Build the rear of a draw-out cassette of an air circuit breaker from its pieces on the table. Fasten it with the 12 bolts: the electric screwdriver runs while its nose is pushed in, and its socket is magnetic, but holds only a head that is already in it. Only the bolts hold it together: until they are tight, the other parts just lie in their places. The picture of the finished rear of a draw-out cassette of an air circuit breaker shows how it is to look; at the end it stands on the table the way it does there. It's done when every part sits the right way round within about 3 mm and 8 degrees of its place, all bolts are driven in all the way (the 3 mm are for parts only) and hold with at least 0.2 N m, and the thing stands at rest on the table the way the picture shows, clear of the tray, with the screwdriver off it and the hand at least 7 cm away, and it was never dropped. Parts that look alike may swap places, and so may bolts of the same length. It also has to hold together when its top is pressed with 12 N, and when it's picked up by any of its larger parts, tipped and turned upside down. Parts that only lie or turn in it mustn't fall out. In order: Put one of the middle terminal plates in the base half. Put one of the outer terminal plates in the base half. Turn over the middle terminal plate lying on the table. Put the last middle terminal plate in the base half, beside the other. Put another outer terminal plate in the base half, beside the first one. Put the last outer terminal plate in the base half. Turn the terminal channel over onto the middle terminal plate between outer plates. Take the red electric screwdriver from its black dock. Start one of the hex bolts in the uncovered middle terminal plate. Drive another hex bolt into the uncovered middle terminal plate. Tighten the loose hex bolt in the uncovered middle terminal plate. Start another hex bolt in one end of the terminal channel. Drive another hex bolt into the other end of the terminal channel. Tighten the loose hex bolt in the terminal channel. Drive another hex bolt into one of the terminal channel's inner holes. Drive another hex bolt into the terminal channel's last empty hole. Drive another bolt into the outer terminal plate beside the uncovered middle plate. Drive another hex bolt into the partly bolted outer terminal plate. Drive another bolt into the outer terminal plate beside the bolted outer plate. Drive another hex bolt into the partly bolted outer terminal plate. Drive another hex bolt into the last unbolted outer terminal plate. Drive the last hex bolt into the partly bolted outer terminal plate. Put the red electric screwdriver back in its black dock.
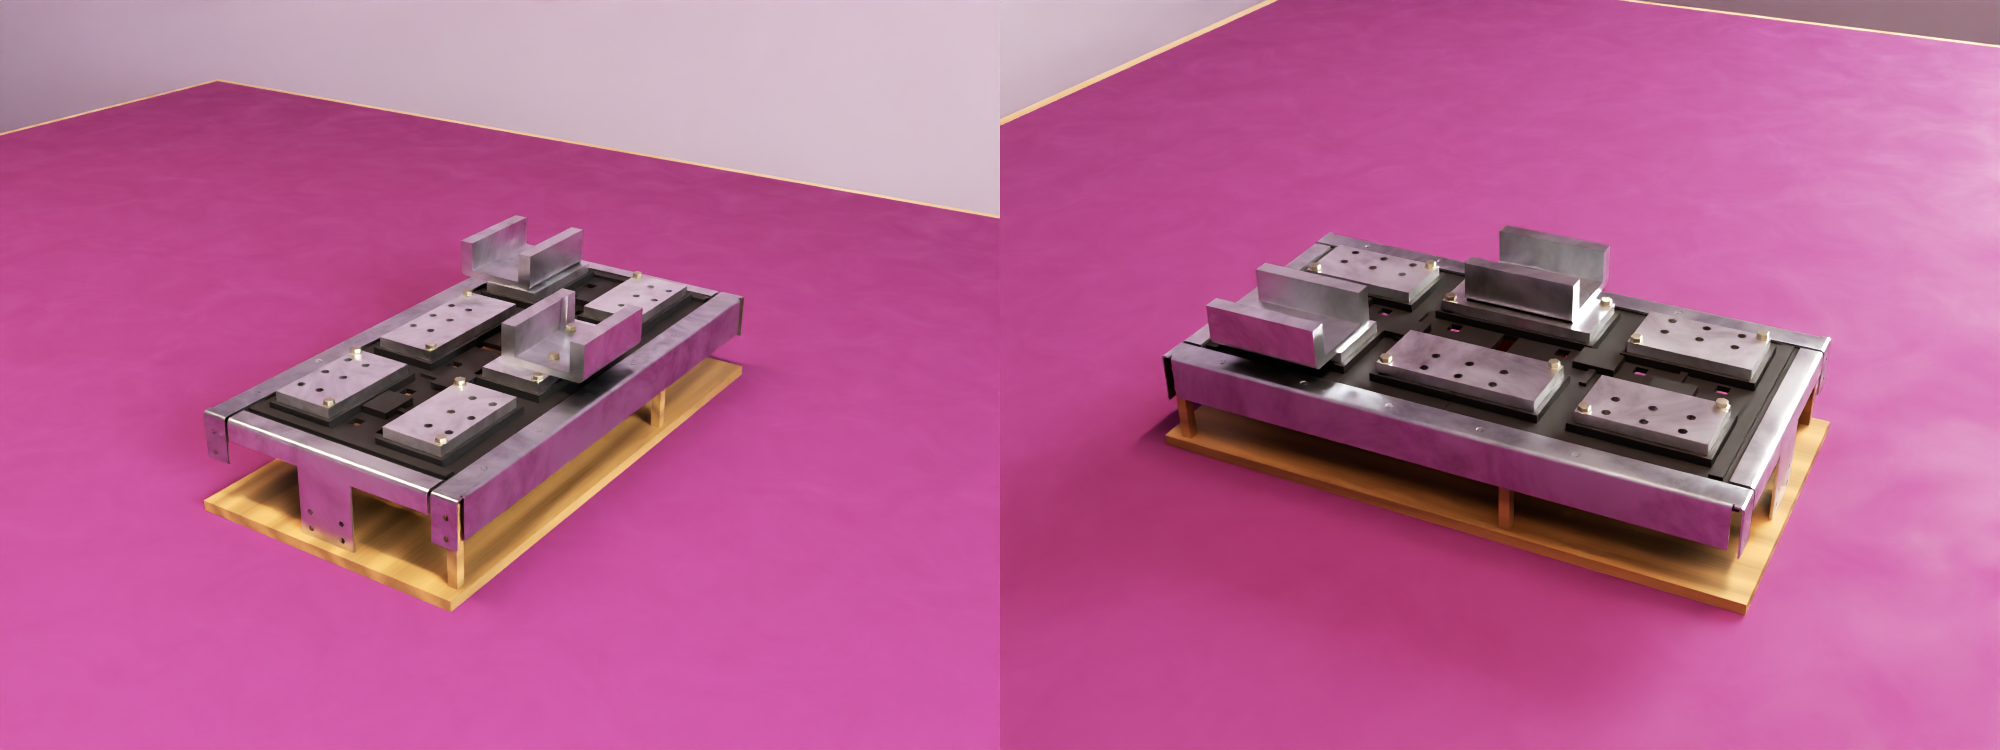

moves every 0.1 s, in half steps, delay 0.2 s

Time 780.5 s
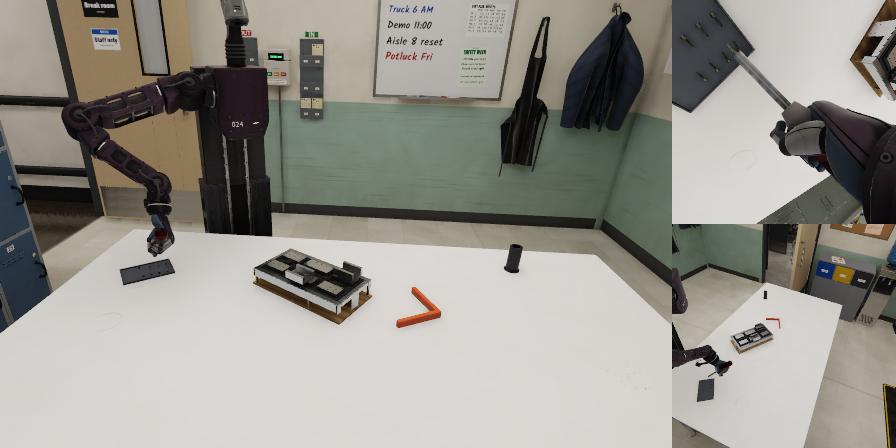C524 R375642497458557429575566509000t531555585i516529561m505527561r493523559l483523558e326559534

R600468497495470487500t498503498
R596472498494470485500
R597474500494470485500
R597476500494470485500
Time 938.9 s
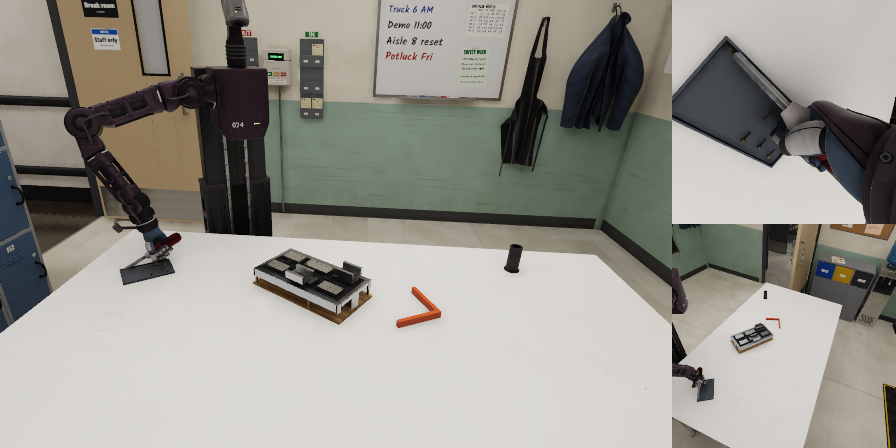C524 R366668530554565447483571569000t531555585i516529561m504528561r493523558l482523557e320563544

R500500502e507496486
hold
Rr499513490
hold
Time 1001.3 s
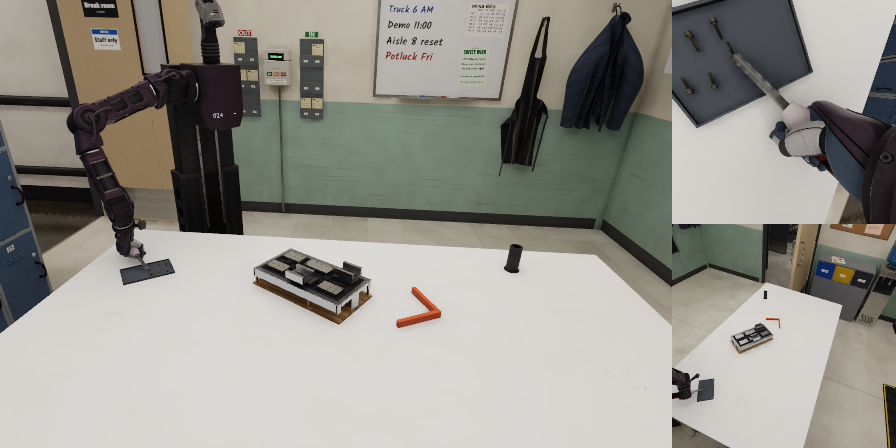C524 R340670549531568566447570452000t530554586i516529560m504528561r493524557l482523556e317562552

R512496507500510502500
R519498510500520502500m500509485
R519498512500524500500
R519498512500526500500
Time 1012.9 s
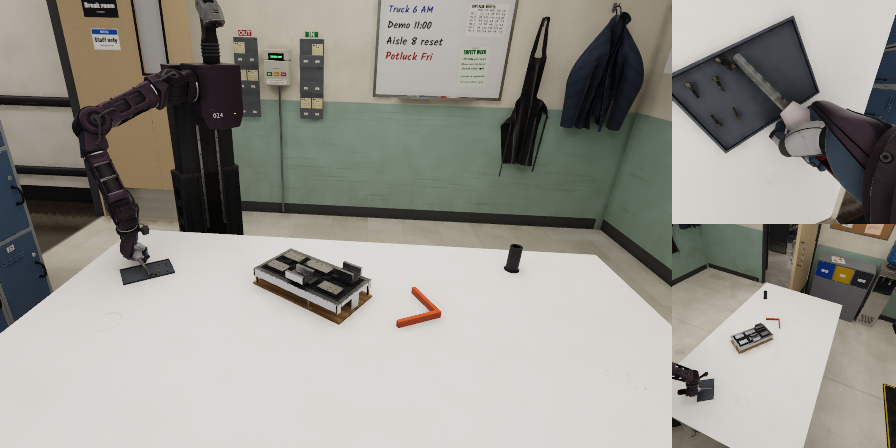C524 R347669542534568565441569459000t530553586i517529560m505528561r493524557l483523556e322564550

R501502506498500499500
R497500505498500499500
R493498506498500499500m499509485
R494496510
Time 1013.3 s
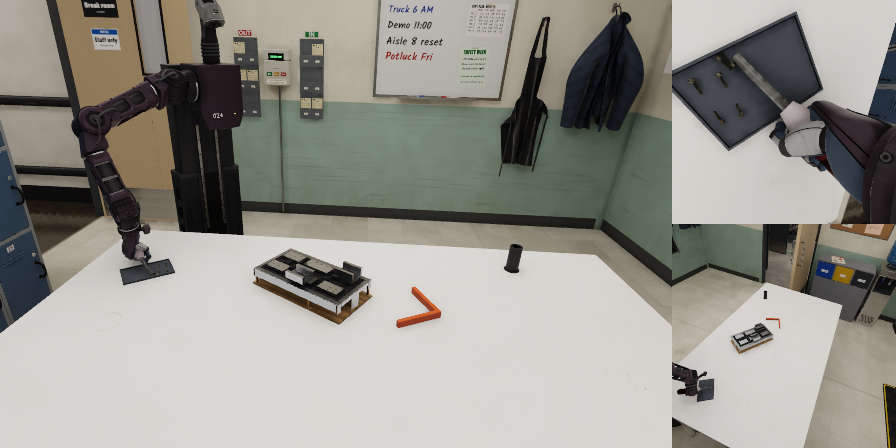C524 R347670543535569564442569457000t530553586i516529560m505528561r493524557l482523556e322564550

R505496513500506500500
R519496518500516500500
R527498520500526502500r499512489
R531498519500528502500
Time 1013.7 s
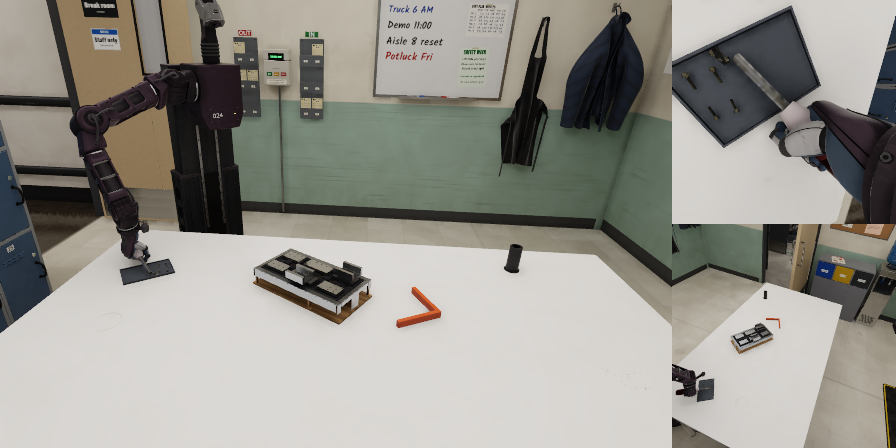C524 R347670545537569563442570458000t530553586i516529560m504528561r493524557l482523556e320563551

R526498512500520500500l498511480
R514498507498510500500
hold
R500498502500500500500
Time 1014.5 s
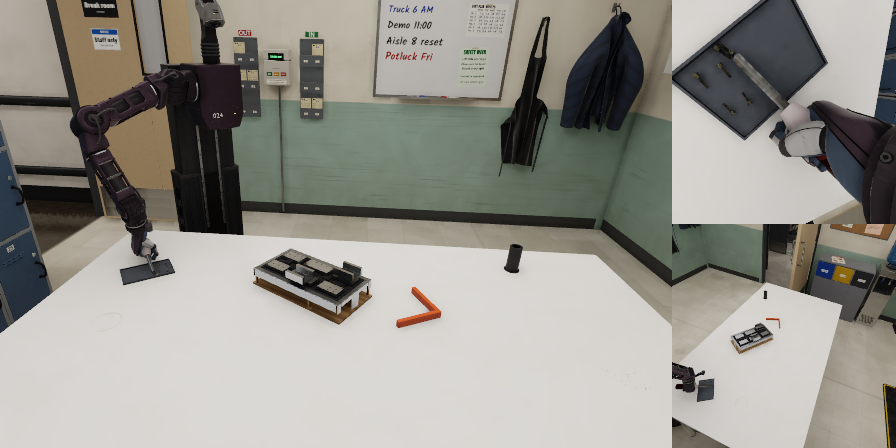C524 R353670548547568555435570469000t530553586i516529560m504528561r493524557l482523556e321563551

Rm500509485
hold
Rr498512489
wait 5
Rl500511480
hold
hold
hold
Rl499511480
hold
hold
Rm501509485
hold
hold
hold
R498498500499498502500
R493498497499492502500m500509485
R491498496498486500500
R489496496500484500500
R486496495500482500500m499509485e503496495
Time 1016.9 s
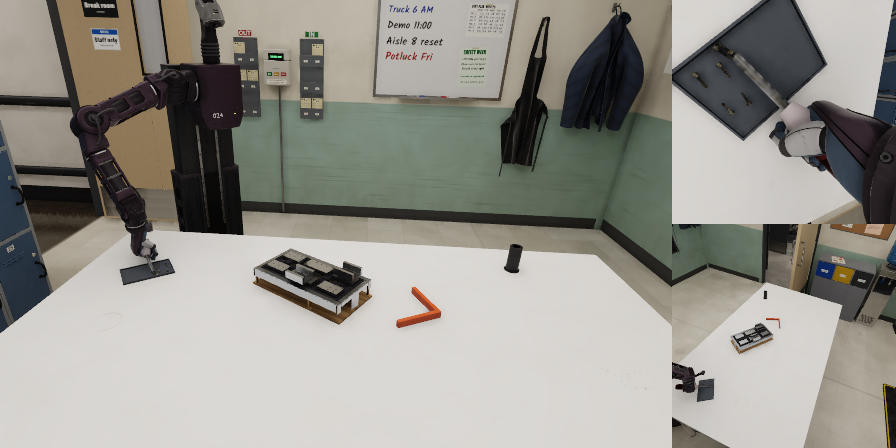C524 R352670548546569556436569467000t530553586i516529560m505528561r493524557l482523556e321563551

R479496491500476500500
R479496491498474500500r499512489
R486496495499484502500
hold
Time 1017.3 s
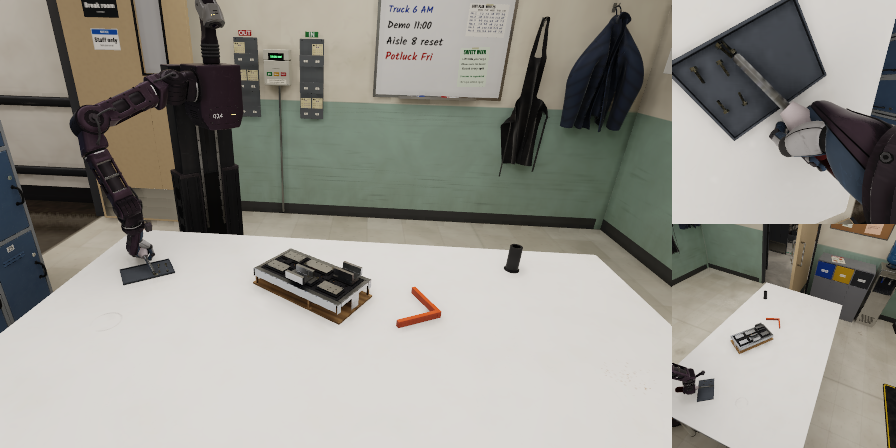C524 R349669547538568562441570459000t530553586i516529560m504528561r493524557l482523556e321563550

Rl498511480
hold
hold
hold
hold
Rl499511480
Rr498512489
Rm500509485
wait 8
Rl500511480
hold
hold
hold
Rl499511480
hold
Rm501509485
hold
hold
hold
Ri501510486
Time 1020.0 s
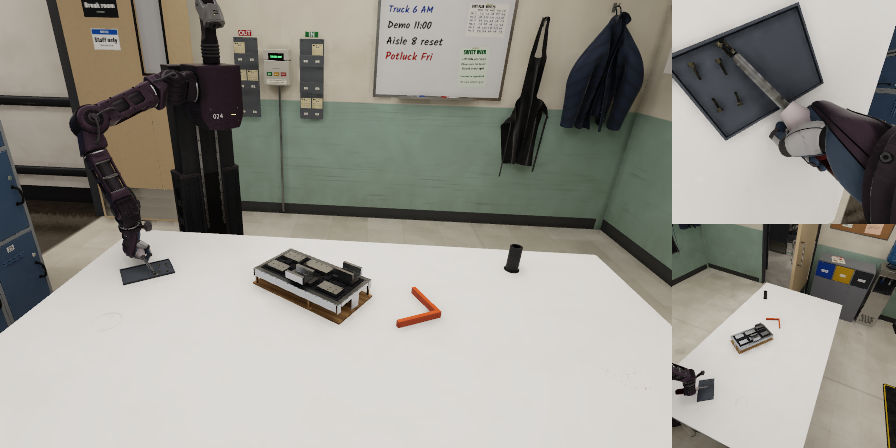C524 R347669546533569564444569455000t530553586i516529560m505528561r493524557l483523556e321562550

R502498500499498504500m500509485r499512489
R501496498499498506500
R503496497
R505498497500500500500m499509485
R506500499501502498500
R504498499501502498500
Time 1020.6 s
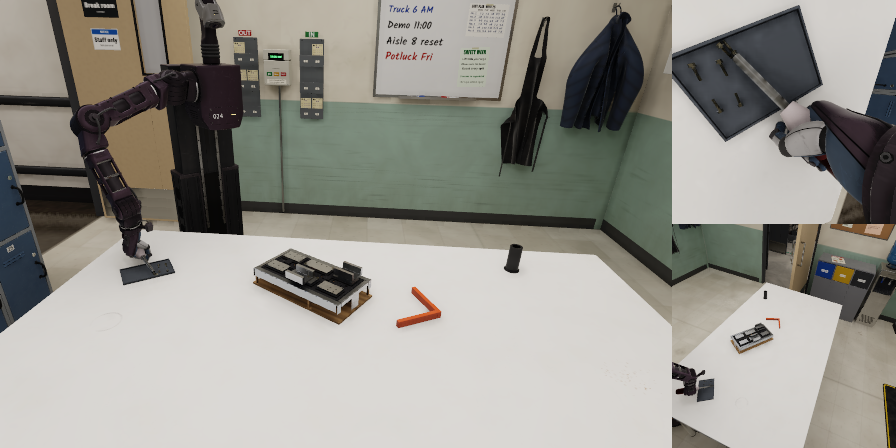C524 R347669545531570565443568454000t530553586i516529560m505528561r493524557l483523556e322562550

R504498499501502496500
R502498500501502496500
R501500504
R499498504501502496500l498511480
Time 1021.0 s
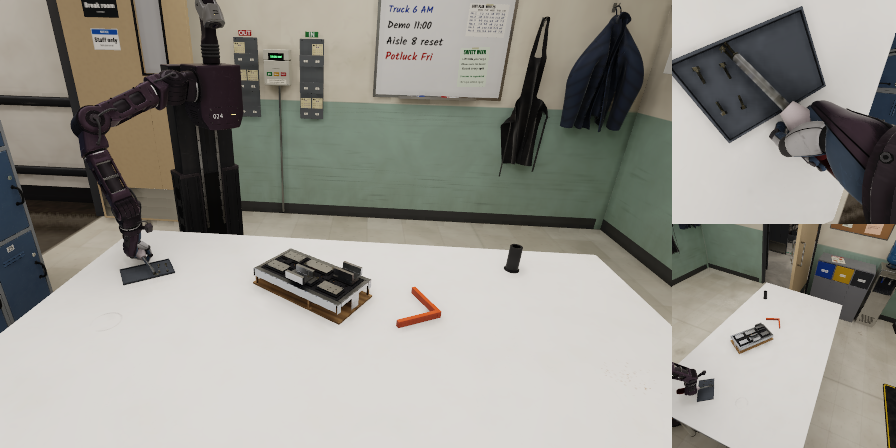C524 R348669545533568565444570456000t530553586i516529560m504528561r493524557l482523556e322563550

R501498506504504491500
R503498503505506488500r498512489
R504496501506504490500
R504496499505504495500
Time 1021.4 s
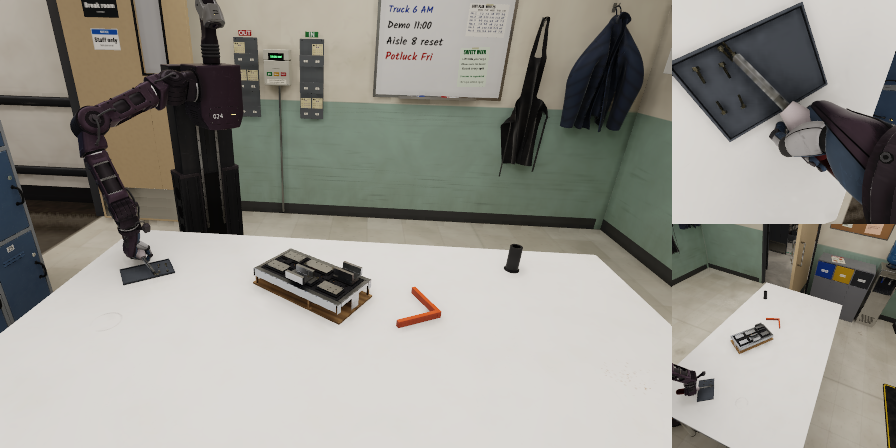C524 R348669545537565566446573458000t530553586i516529560m504528561r493524557l482523556e321563550

R504498499505504497500l499511480
R504498501503502497500
R500498502m500509485
R499498504501502498500
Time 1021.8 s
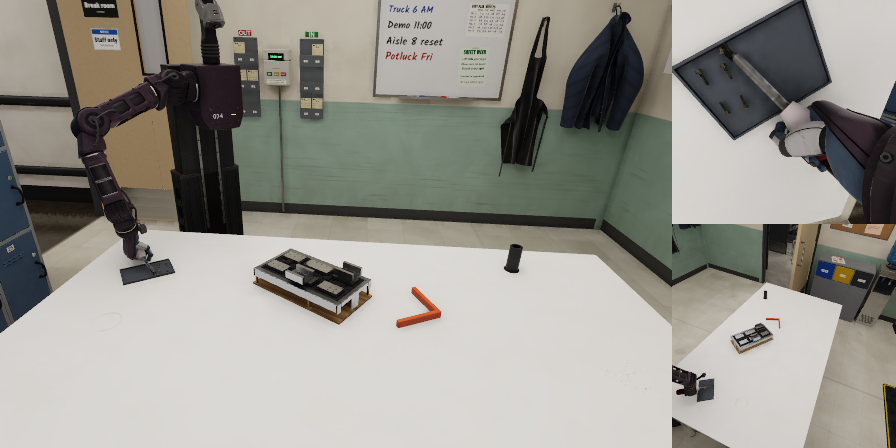C524 R349669545543560568449578463000t530553586i516529560m504528561r493524557l482523556e321565551

R499498504504504493500
R503498503505506488500
R504500501505504488500i502510487
R504500499504504491500
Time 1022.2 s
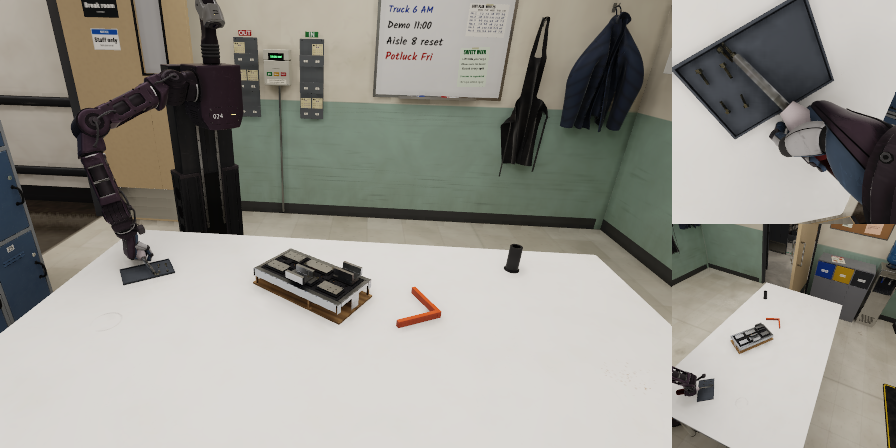C524 R349669546546557568451580466000t530553586i516529560m504528561r493524557l482523556e320565551

R504498501503502495500
R502496501503502497500l500511480
hold
R499498504501502498500m501509486
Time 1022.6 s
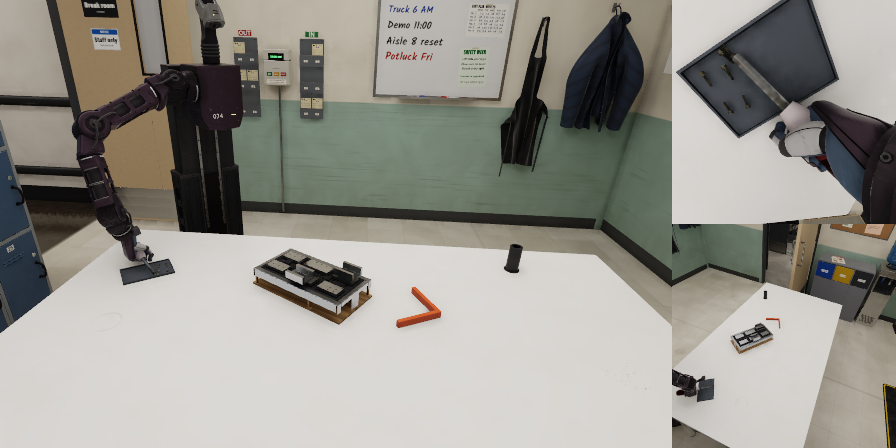C524 R350669546552551569456585470000t530553586i517529560m504528561r493524557l482523556e320567552

R499500504504504493500i501510487
R500498502507506488500l499511480
R504500501505504488500
R504500501504502493500
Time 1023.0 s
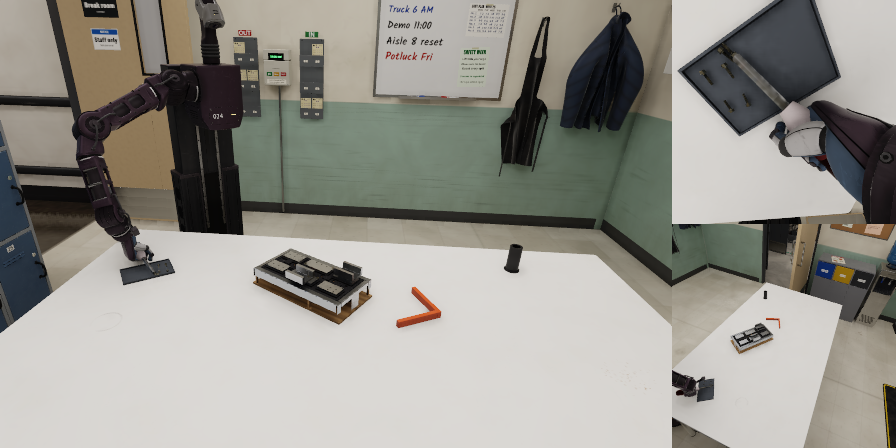C524 R350669546554548569459587472000t530553586i517529560m505528561r493524557l483523556e320568553

R504498499503502495500
R504496501503502497500m500509485
R502498501
R499498504504502499500
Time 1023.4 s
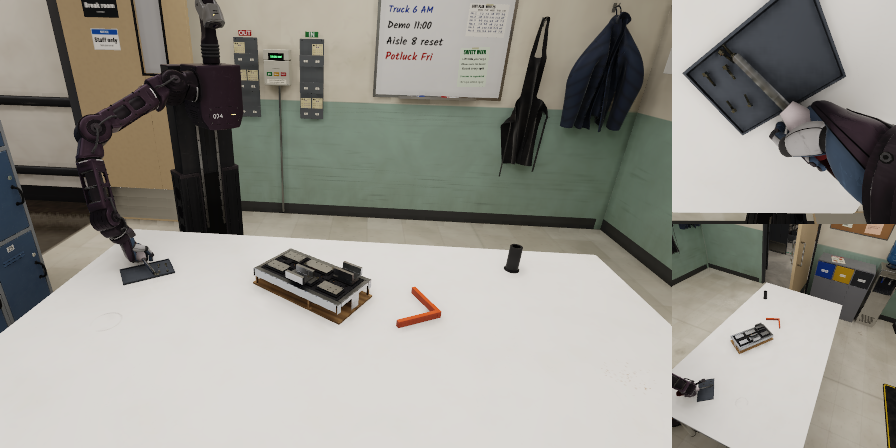C524 R350669546559541569465590476000t530553586i516529560m505528561r493524557l482523556e320570553

R499496504507504494500m499509485
R500496502510504491500
R504498499508504492500
R504498499507504494500
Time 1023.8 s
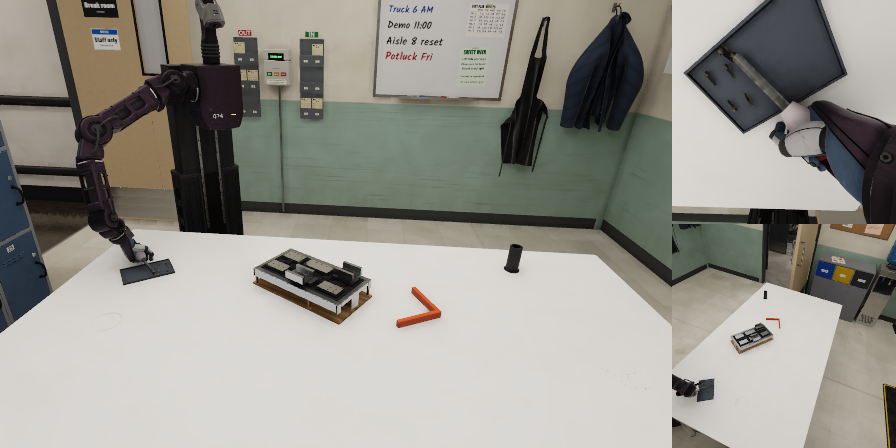C524 R350669547561538570467592479000t530553586i516529560m505528561r493524557l482523556e320571554

R506498499505502497500
R504498499505502497500
R504500501505502495500
R504500501505502495500
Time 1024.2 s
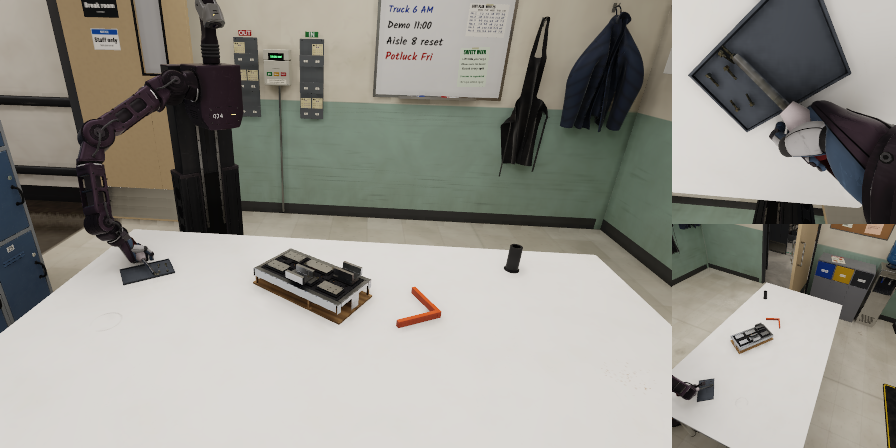C524 R351668546565531570472595485000t530553586i516529560m504528561r493524557l482523556e321574554

hold
hold
R502500500
hold
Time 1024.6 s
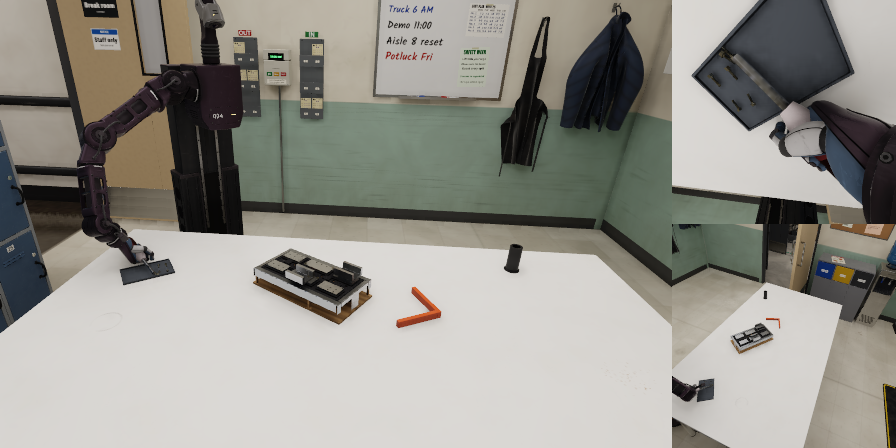C524 R351668546567527569475596487000t530553586i516529560m504528561r493524557l482523556e322575555

Rm500509485l498511480
Re473536543
hold
Rr499512488
hold
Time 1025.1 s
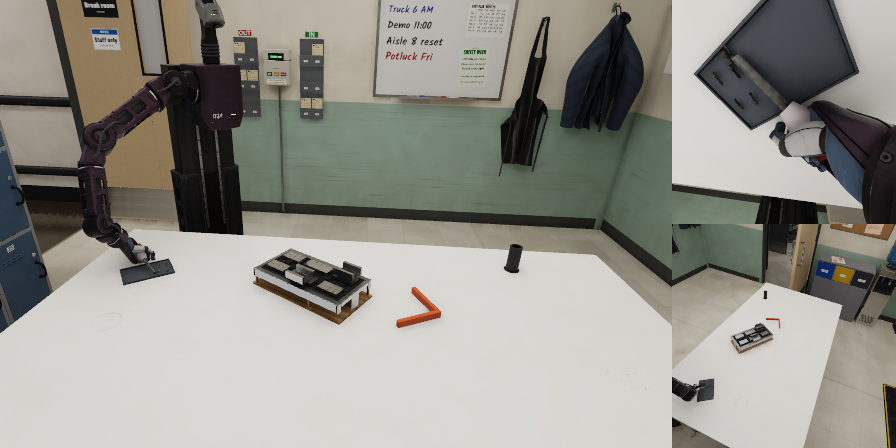C524 R352668547567525570477596487000t530553586i516529560m504528561r493524557l482523556e321577556

Rl499511480
hold
Rm501509486
Rr499512489
hold
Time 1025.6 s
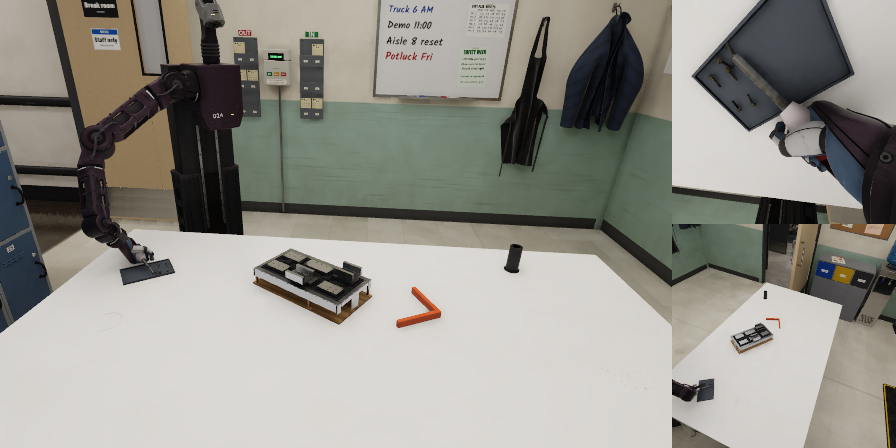C524 R351668546567527569475596487000t530553586i516529560m505528561r493524557l482523556e318580561

hold
Rl500511480
hold
Rm500509486r498512489
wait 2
Rl499511480
hold
Rm499509485
hold
R502498501
R500494502
R501486504
R504480509
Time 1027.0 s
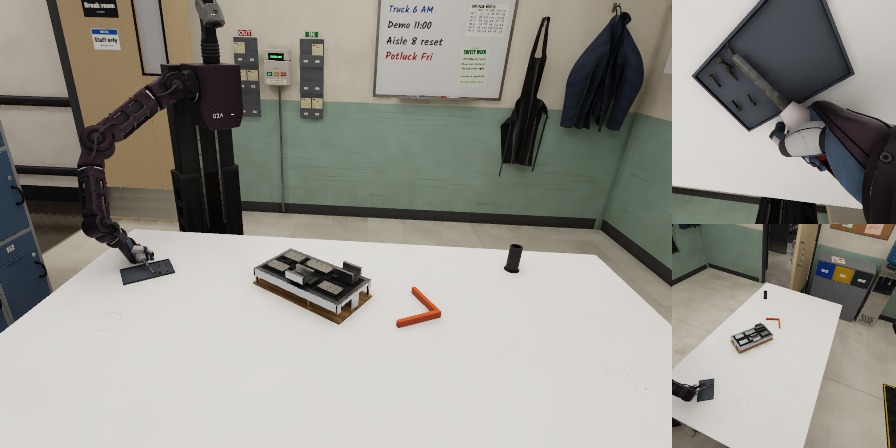C524 R351668546567527569475596487000t530553586i516529560m504528561r493524557l482524556e318579561

R506474515
R509474519
R508474515m500509486
R506484509
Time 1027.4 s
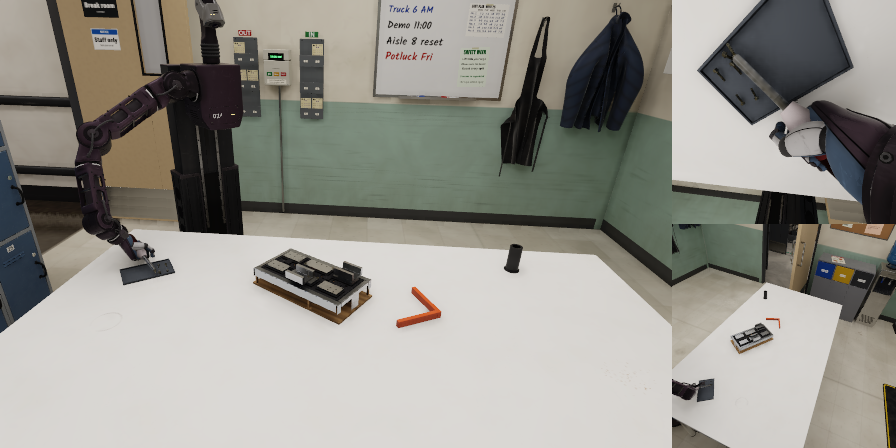C524 R352665548567526570475596488000t530553586i516529560m504528561r493524557l482523556e315576560

hold
R500498502
hold
hold
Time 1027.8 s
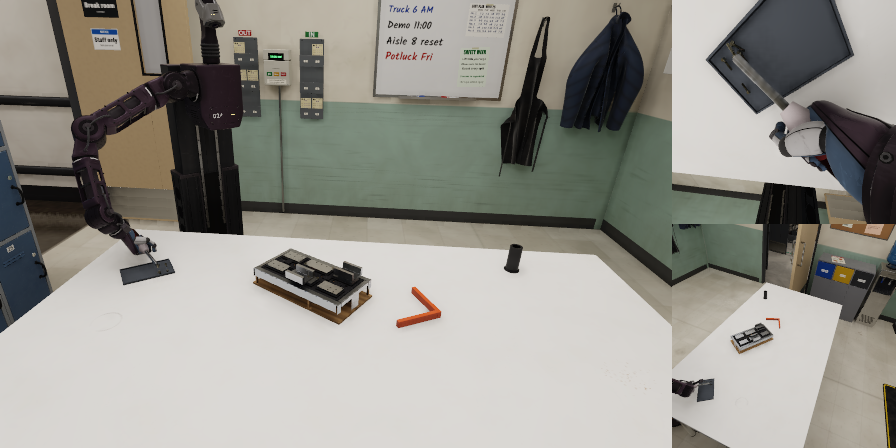C524 R353662549567526570475596488000t530553586i516529560m504528561r493524557l482523556e313572560

hold
hold
Rm501509485
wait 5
Rm500509486
hold
Rl498511480
hold
Rm499509485
hold
hold
hold
Rl499511480
hold
hold
Rr499513490
hold
Rm500509486
Rl500511480
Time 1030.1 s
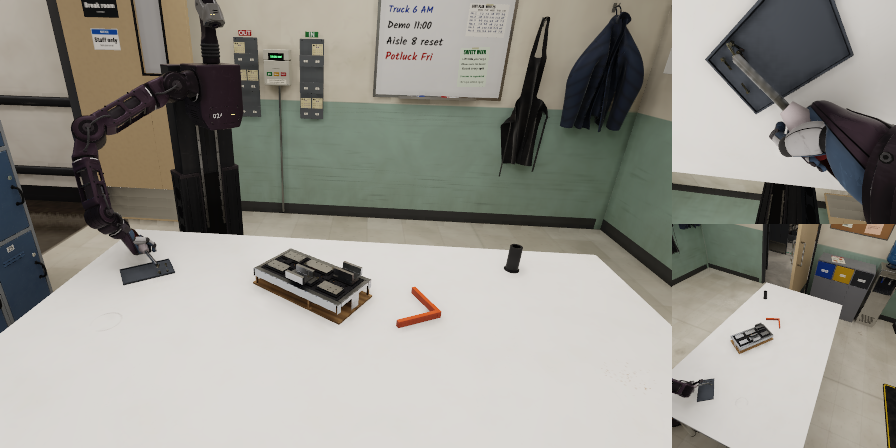C524 R353662550567526570475596488000t530553586i516529560m504528561r493524558l482523556e313572560

hold
hold
Rr498512489
hold
Rl499511480
hold
hold
hold
Rm501508485
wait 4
Rr499512489
Rm500509485
hold
hold
Ri502510487
R504498499500502502500m499509485
R505496497500506502500
R511494493500512502500
R517492492502518501500l498511480
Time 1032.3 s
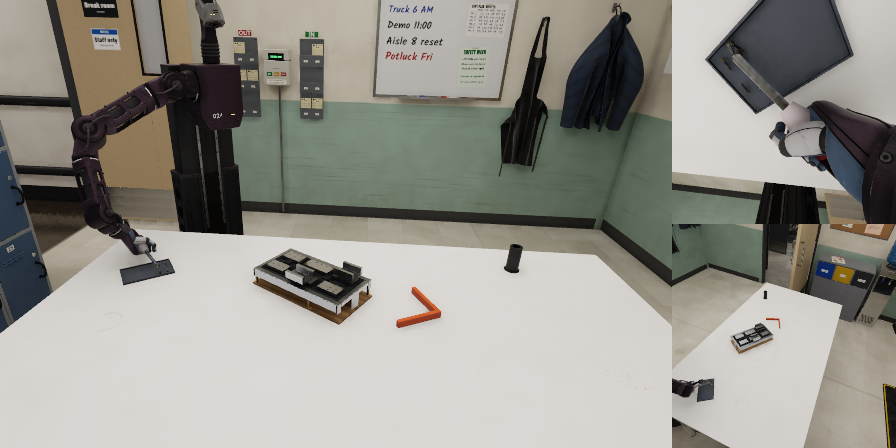C524 R353662549567526570475596488000t530553586i517529560m505528561r493524557l482524556e313572560

R522492489505524503500r498512489
R525492484507530503500
R528490481507534504500
R532486480507538504500
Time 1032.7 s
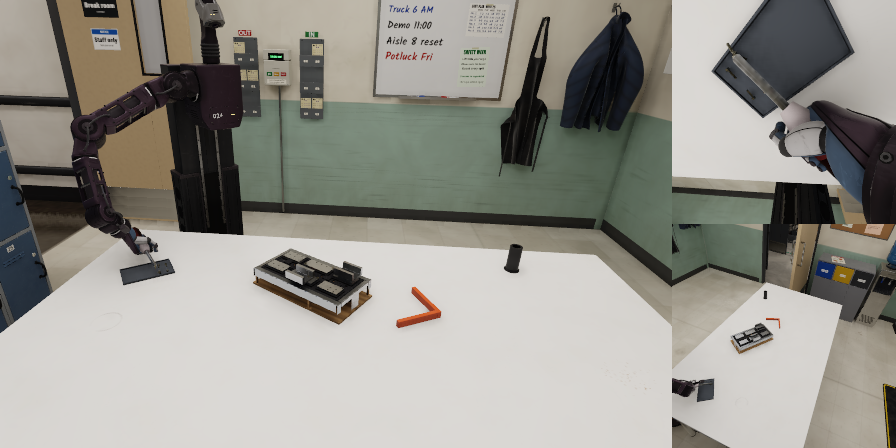C524 R356661547574525562473596493000t530553586i517529560m504528561r493524557l482523556e313572560

R534484478507540504500
R536486477509538502500l499511480
R536488477509538502500m500509486
R538488477507538504500
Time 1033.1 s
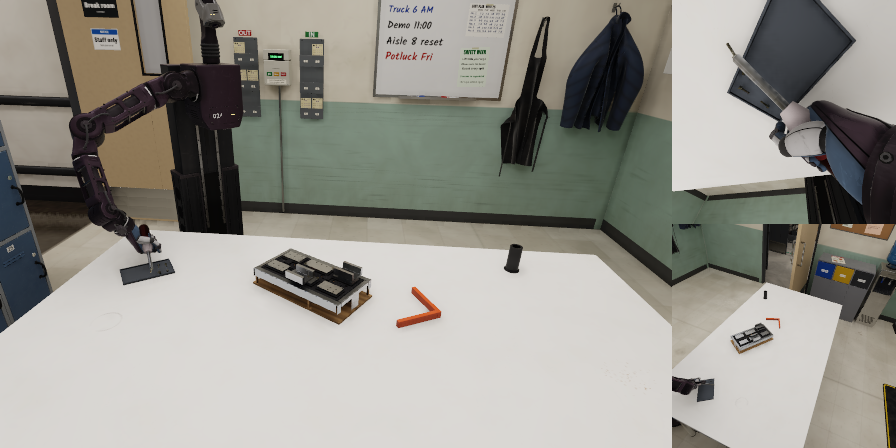C524 R362658543587524542471595506000t530553586i517529560m504528561r493524557l482523556e312570560

R538488477507538504500
R536488479507540504500
R535488482507538503500r498512488
R535486482507538503500i501511487
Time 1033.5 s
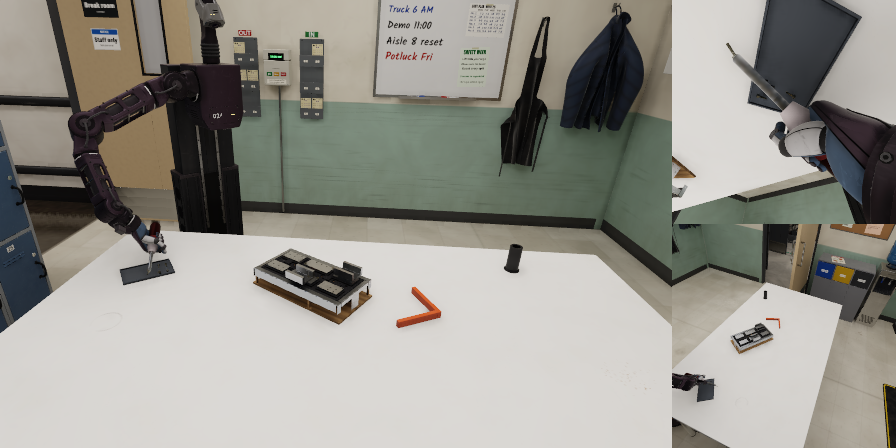C524 R370656537595524519473594520000t530553586i517529560m504528561r493524557l482523556e312569560

R535486482507538503500l500511480
R533488482507540503500m501509485
R532490480507540503500r499512489
R532490480507538503500
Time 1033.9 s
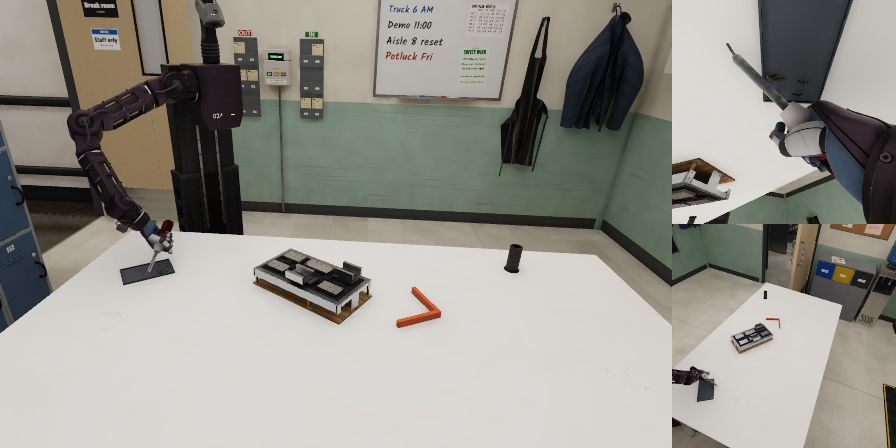C524 R377654533597525494478592531000t530553586i516529560m504528561r492524557l482523556e312568559

R530488480505538503500
R531488482505538503500l499511480
R531488484507538503500
R534490486506536501500m500509485
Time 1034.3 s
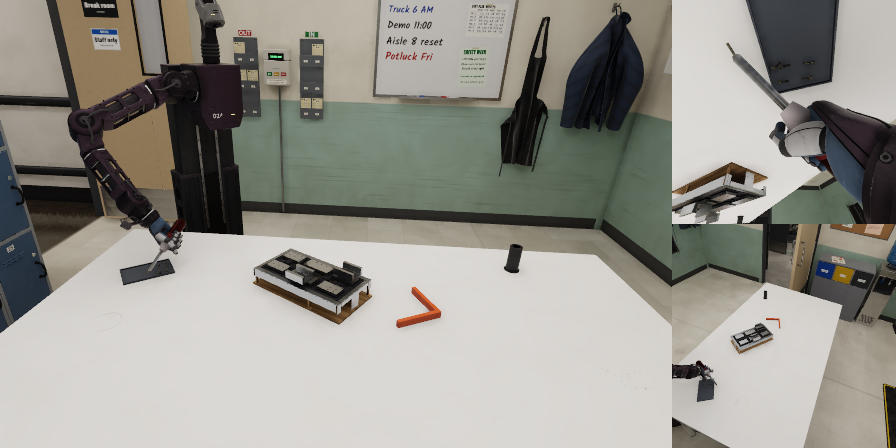C524 R384652528591527469487591540000t530553586i516529560m505528561r493524557l483524556e313567557

R533488482506536501500
R528488479506538501500e548472460
R522490478507540503500i501510487m499509486
R520494481507540503500m499509487
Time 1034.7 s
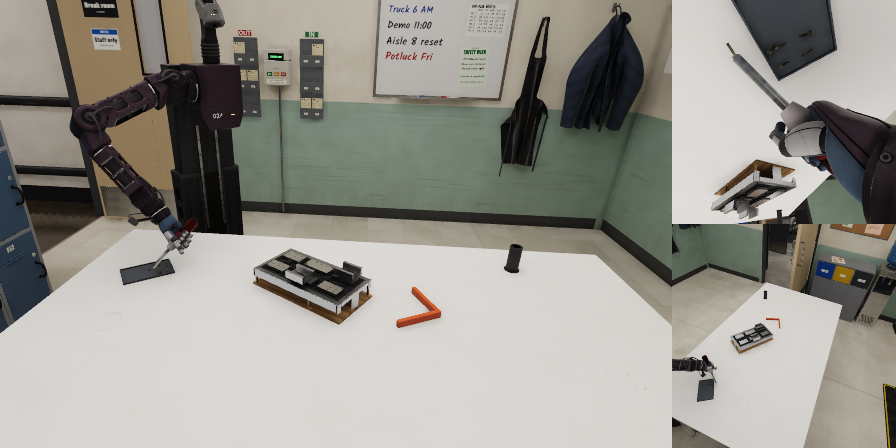C524 R390651524581528448498589546000t530553586i516529560m505527560r493524557l482524556e321562550

R522492480504538501500
R524494482504538501500
R524496482504540501500e530506489
R524494480504540499500
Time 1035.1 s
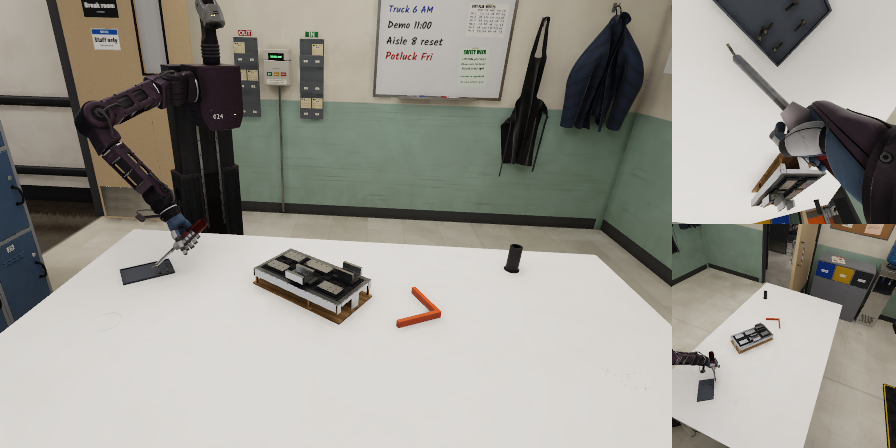C524 R394649518564531429511587548000t530553586i516529560m505527560r493524557l482524556e329559545

R521494483506540499500m500510488
R518492481506538499500
R516494482504538499500r498512489
R512496481503538497500
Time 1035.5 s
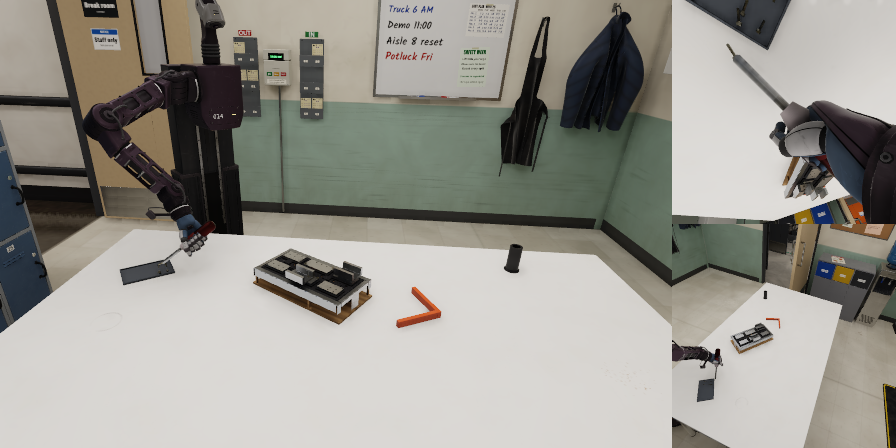C524 R398649513542533415525586545000t530553586i516529560m505527560r493524557l482524556e336561543

R505498485505540495500m499510488
R501498485505540495500l498511480
R501498485505538495500
R498498484505538495500
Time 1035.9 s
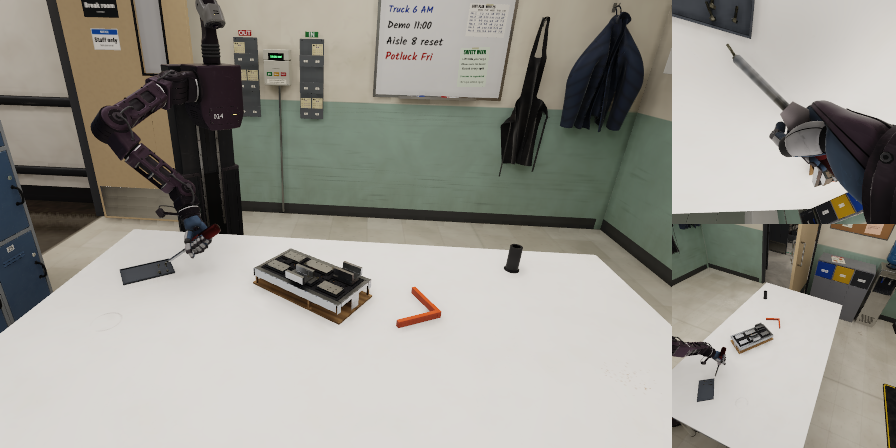C524 R400648509518535408538584539000t530553586i516529560m505527560r492524557l482524556e342562541

R496500482504538493500m500510489
R490502482504538493500
R479504482506538490500
R470506485506538490500
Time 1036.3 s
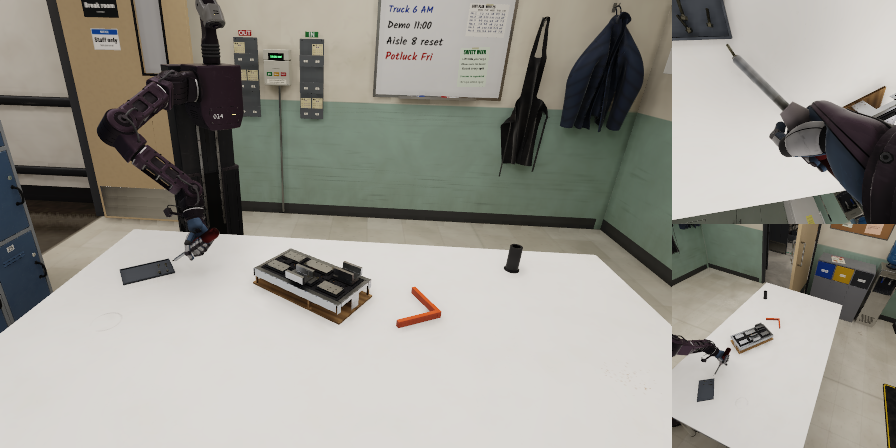C524 R399648505494537407551581529000t530553586i516529560m504527560r492524557l482523556e346564541

R464508488507536488500l499511480
R460508489507536488500
R454508488509536486500i502510486
R448512490511534485500
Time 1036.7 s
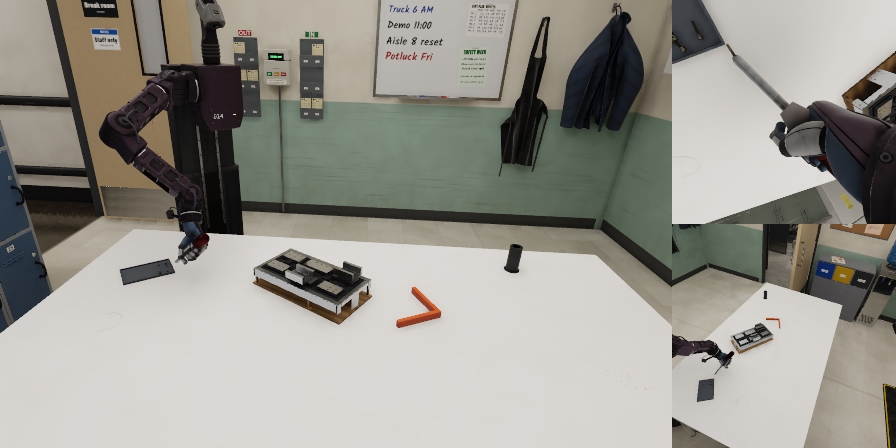C524 R393650501473542413563576518000t530553586i516529560m505527560r492524557l482523556e345566541

R446512490511530485500
R449510492511528487500r499512489
R455508492509524488500l500511480
R467512498506518490500
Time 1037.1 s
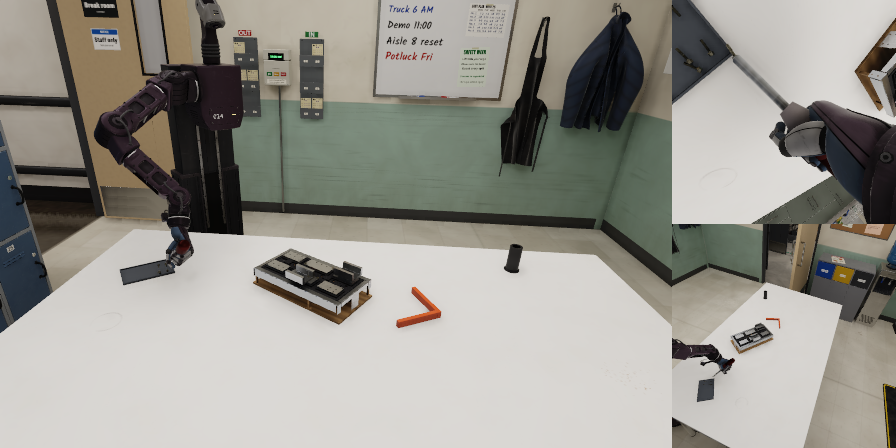C524 R383653498458551425573568506000t530553586i517529560m505527560r492524557l482523556e340566543

R478516501503510495500
R490518502501504498500m499510489
R499514502i501510486
R500506502501500498500
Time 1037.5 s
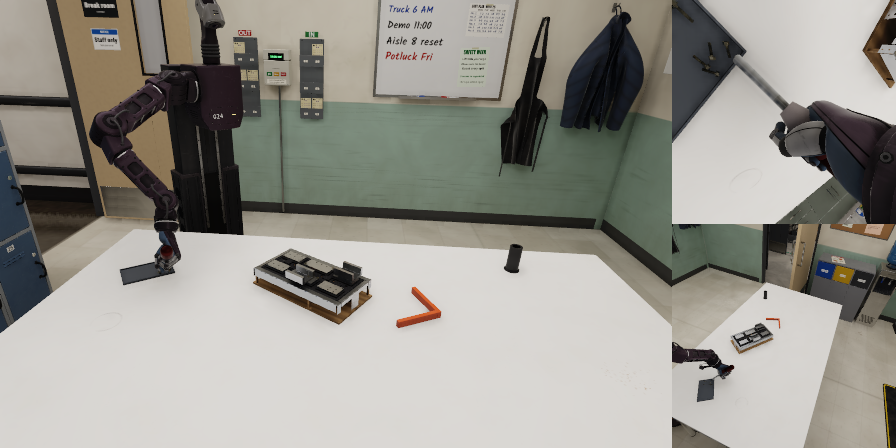C524 R375656497452557434577564499000t530553586i517529560m505527560r493524557l483524556e337567544

R500500502l499511480
hold
R501498504500500500500m500511490
hold
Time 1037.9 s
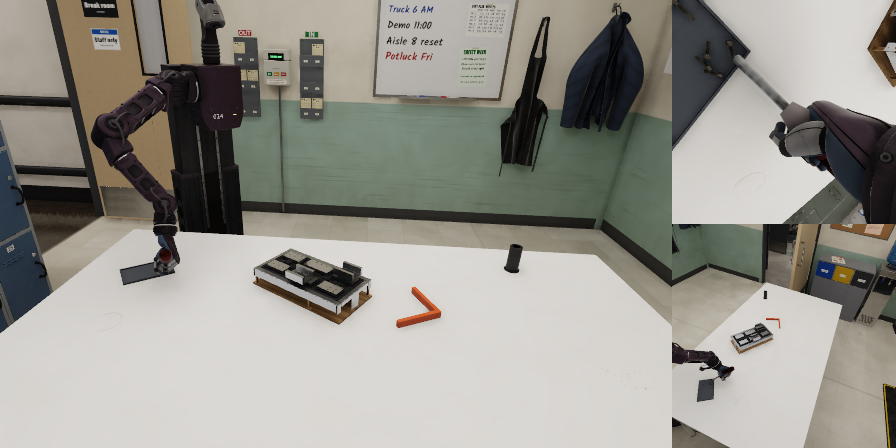C524 R374659497452558434578563499000t530553586i516529560m504527560r493524557l483524556e338568544

hold
R500496502
Rr498512488
hold
hold
hold
hold
hold
hold
Rr499512488
hold
Rl498511481
hold
hold
hold
hold
hold
hold
Rm499510489
Rl499511480
Ri501509485
Rm500510489
hold
hold
Rr498512489
Rl500511480
hold
hold
hold
hold
hold
hold
Rl499511480
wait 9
R501498506501502498500
R500498508501506498500r499512489
R497498513503510495500
